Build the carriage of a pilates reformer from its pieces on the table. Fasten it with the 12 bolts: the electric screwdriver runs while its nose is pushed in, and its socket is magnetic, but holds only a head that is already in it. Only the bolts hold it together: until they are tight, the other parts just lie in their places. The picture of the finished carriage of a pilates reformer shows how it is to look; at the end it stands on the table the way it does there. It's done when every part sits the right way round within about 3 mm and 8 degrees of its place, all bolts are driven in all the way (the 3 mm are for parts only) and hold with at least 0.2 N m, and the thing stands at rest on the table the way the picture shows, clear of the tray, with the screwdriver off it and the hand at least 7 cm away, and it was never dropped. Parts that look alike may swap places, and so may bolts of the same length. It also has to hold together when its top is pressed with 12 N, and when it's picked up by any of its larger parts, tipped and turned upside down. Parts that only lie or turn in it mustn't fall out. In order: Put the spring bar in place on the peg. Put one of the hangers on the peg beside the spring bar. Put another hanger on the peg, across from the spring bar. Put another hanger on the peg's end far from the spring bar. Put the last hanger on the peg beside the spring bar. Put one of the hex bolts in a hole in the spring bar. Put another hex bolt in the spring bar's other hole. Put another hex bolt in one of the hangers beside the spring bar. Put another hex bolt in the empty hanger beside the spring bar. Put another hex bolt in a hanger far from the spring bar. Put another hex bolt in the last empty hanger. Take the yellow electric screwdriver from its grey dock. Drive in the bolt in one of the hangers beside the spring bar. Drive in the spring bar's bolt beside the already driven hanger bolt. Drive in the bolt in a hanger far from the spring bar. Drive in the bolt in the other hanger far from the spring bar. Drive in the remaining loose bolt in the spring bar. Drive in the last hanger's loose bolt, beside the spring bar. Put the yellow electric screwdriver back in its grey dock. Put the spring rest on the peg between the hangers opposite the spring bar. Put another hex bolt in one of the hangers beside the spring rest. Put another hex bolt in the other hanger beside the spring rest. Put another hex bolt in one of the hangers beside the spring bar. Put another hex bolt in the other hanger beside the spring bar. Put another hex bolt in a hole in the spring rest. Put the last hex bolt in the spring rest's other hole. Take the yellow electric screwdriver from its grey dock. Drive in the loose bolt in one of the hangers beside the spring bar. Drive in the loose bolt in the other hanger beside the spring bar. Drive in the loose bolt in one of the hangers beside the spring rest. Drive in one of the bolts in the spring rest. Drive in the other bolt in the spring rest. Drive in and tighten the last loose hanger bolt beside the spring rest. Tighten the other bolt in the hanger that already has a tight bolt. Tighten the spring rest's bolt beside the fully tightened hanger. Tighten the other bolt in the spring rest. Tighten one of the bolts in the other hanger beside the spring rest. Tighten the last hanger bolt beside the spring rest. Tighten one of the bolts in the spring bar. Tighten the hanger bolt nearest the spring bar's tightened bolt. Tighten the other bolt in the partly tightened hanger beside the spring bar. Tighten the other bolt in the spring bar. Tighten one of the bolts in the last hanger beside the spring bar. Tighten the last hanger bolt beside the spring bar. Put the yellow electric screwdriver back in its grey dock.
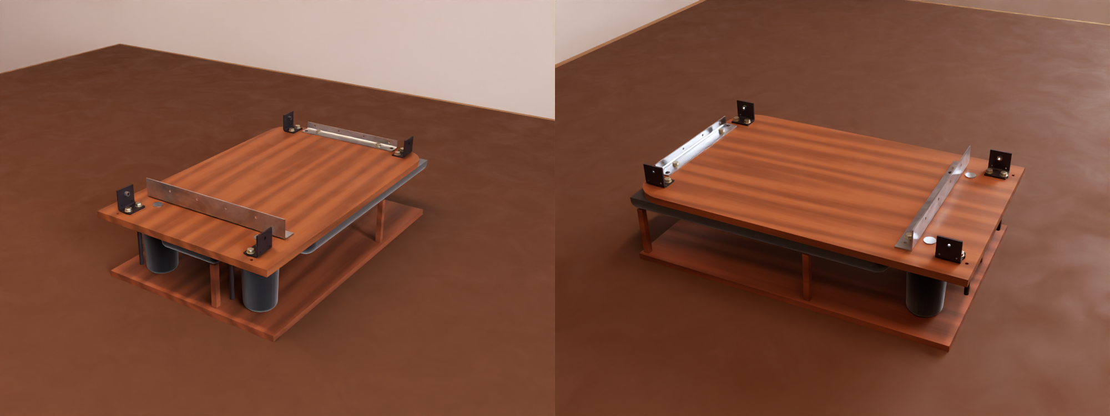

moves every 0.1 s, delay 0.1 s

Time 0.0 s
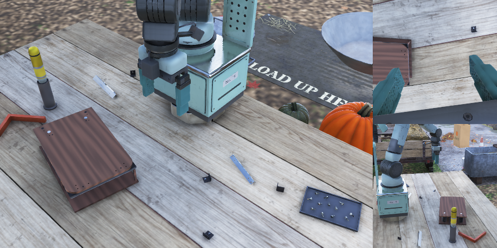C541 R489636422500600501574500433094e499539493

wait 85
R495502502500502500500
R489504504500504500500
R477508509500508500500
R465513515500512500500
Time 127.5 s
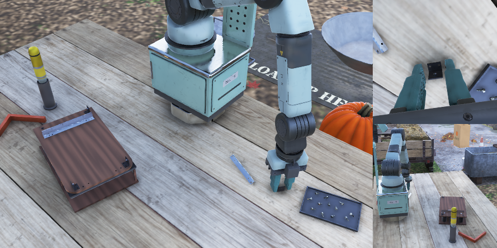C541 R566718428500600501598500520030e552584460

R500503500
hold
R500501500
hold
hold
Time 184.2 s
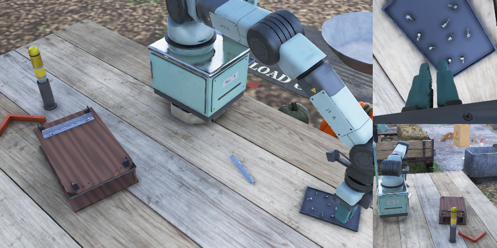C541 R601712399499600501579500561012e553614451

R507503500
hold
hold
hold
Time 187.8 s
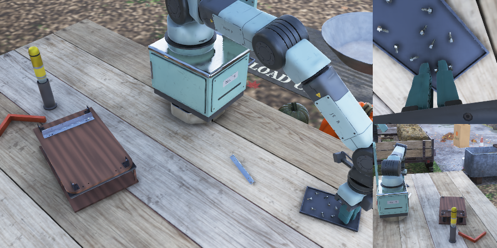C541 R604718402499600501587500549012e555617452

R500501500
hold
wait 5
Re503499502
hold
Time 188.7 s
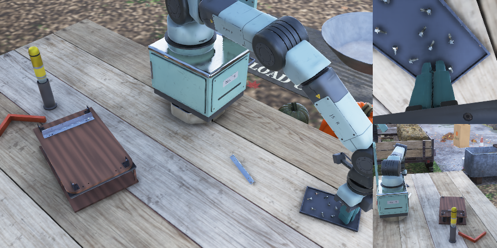C541 R604719402499600501587500550006e555617452

hold
hold
R500499500
R500496500
R497491500
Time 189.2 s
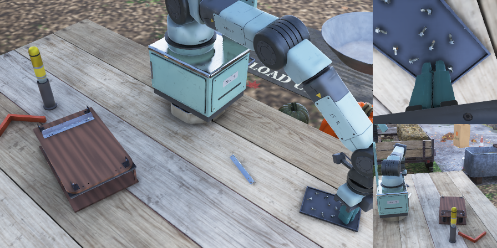C541 R604719402499600501587500550006e556617452

R490486500500501500500
R480483499500502500500
R468485498500503500500
R458487498500503500500
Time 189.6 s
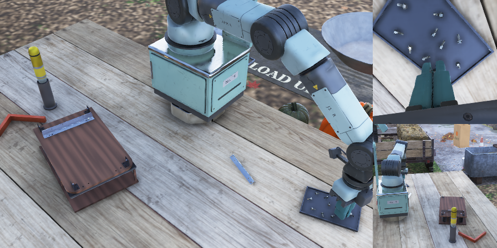C541 R598713402499600500588501548006e554610452

R452488500501504500500
R449488501501504500500
R449489502500504500500
R448489503500504500500
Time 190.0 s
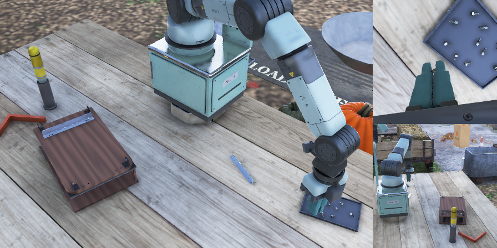C541 R579708402500600501590500543006e542596449

R447489505500504500500
R446489507501504500500
R449490509501504501500
R451491510500504501500
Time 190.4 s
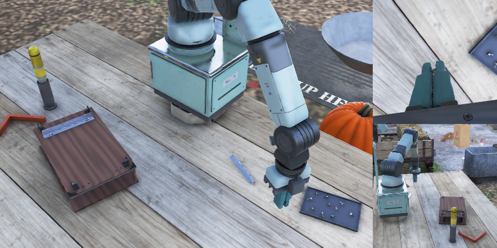C541 R557704404500600501593500538006e530584449

R451491511500504500500
R449491512500504500500
R449490515500504500500
R451491517500504500500
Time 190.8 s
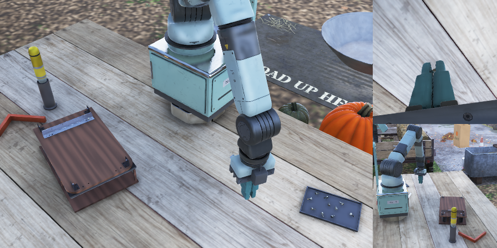C541 R537700409500600500594500533006e518575451

R450492518501504500500
R451494519501504500500
R452495520500504501500
R451495521500504501500
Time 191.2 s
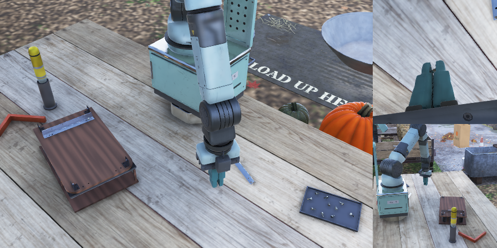C541 R517697416500600501596500527006e505568455

R452494522501504500500
R452493522501505500500
R455494523500504500500
R454495525500504500500
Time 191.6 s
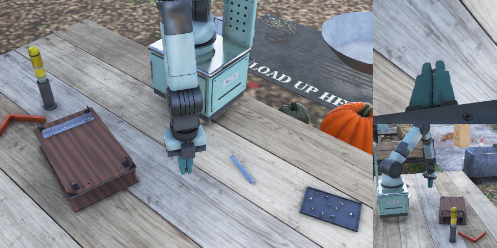C541 R497694425500600501598500521006e493563460

R454496525500504500500
R451496526500504501500
R452496525500504501500
R453496525500504500500
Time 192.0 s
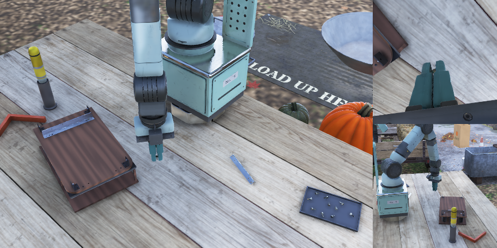C541 R478693436500600501599500516006e481559467

R453499525500504500500
R454502527501504500500
R458507527501504500500
R462511526500504500500
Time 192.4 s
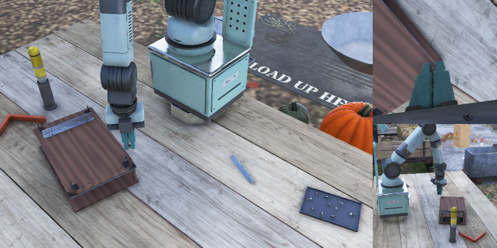C541 R459693446500600501599500510006e468558475

R469515522500504500500
R478515517
R488513510500501501500
R495510504
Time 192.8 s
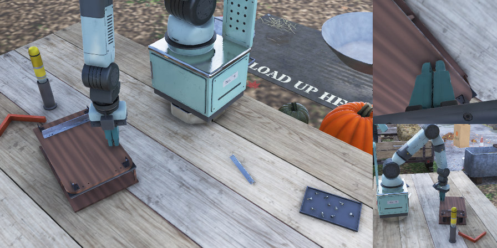C541 R448698455501600501600499506006e458562479

R499507501
R500504500500500500515
R500501500500500500508
hold
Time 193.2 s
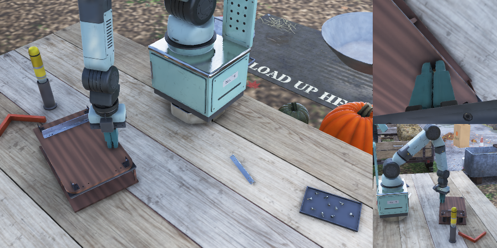C541 R447701455500600501600500506013e457564477

hold
hold
hold
R500499498
R501498495
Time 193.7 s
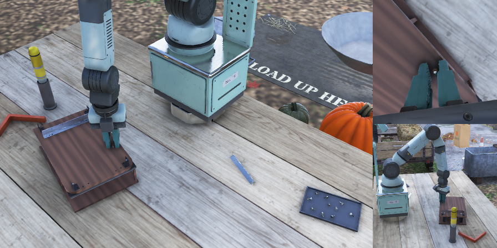C541 R447701455500600501600500506014e457564477

R501498492
R501498492
R501498493
hold
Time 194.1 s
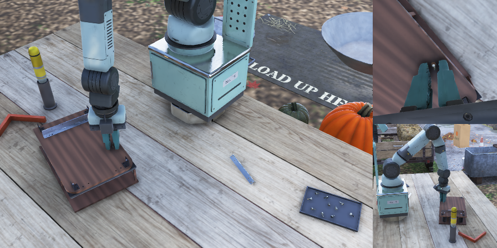C541 R447700453500600501600500506014e458564476

R500499498
hold
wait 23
R500500500498500500500
R500500500495500499500
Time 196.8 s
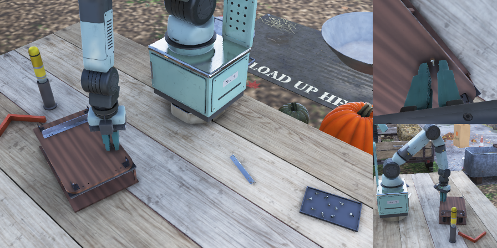C541 R447700451500600501600500506014e458564476

R500500501490500499500
R500499501483500499500
R500499502478500499500
R500499501475499498500
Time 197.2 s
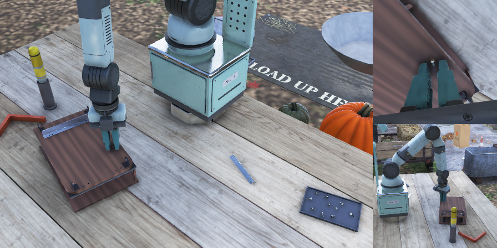C541 R447700452501599487600500506014e454563482

R500498502473499498500
R499497502472499498500
R500497502472500498500
R500498502472500498500
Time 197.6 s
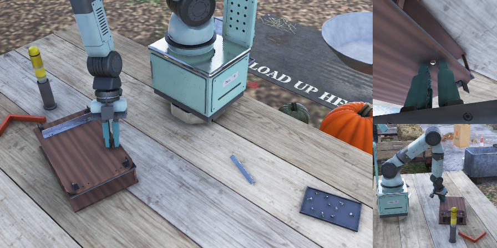C541 R447699452503588453600500507014e438568498

R500498501473500498500
R500498502473500498500
R500498502474500498500
R500498502476500498500
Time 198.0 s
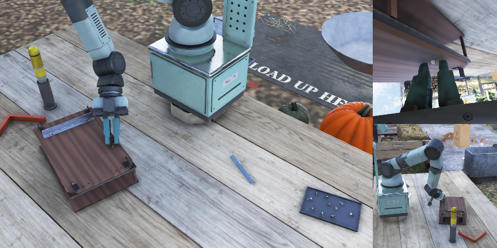C541 R447698453505564423600500507014e422584517

R500499502480500498500
R500500502483500499500
R500501501486500499500
R500501501488500499500
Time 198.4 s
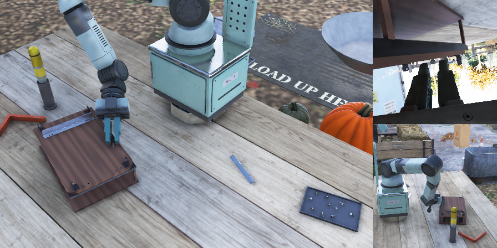C541 R447697453507539408600500507014e415602533

R499501501490500499500
R500501500494500500500
R500501500497500500500
hold
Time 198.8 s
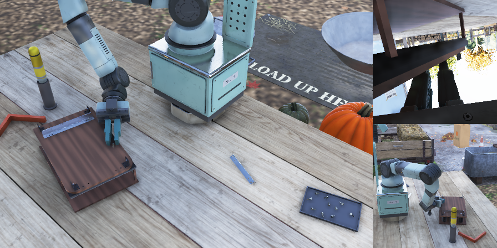C541 R447697454507525404600500507014e414612538

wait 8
R500500500500500500486
hold
hold
hold
hold
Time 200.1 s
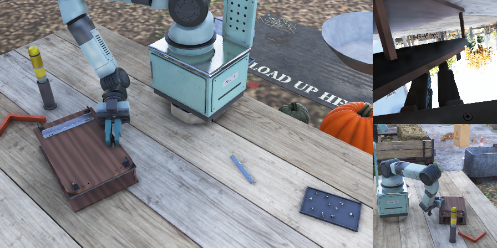C541 R447697454507525403600500507012e414612538

hold
R500499500
R500498500502500500500
R500496499507500500500
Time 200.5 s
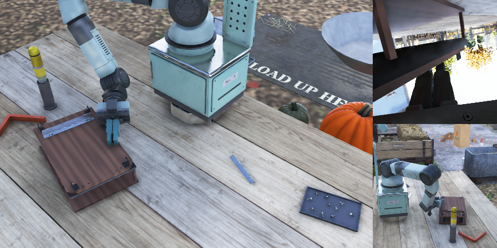C541 R447697454507525403600500507006e414612538

R501494498514500501500
R500494497522500502500
R499494497528499502500
R495494499530498504500
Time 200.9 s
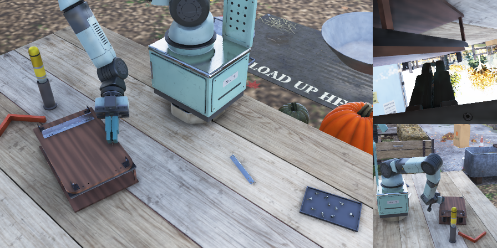C541 R447695453506547412600500507006e416598531

R487493501530497506500
R476492503528494508500
R465491505526491509500
R457493507525488510500
